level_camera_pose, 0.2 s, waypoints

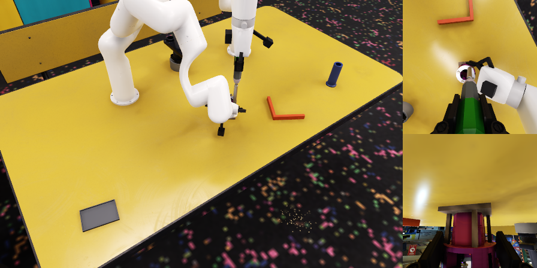R 109 862 968, 18 60 78, -98 0 22, 72. L 139 647 969, 0 100 -1, -4 -1 -100, 28. Camera 1674, 0 73 69, 100 -1 0
R527715492518560578402500522072 L535662492500600499496499400028

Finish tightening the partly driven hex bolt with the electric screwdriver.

R527716492518560578402500522062 L535662492500600499496499400000
